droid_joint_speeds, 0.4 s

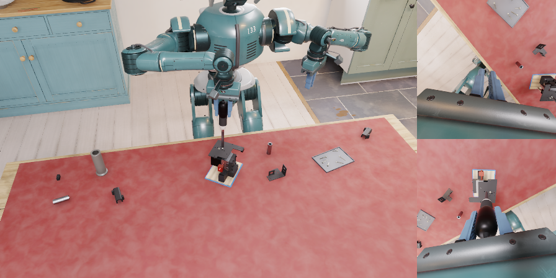R joints 104 35 -90 106 -76 95 -88, 418 -112 289, 0 0 -100, -34 -94 0, 34. L joints 70 73 -48 139 104 -110 106, 286 270 273, -1 0 -100, 64 -77 0, 11. Torso joints 386. Base. Camera 1342 -315 1029, -73 12 -68, 17 99 -1

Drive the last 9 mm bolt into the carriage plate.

[-0.02, 0.02, -0.01, 0.02, -0.02, -0.01, 0.00, 1.00, 0.00, 0.00, 0.00, 0.00, 0.00, 0.00, 0.00, 0.90, 0.000, 0.000, 0.000, 0.000]
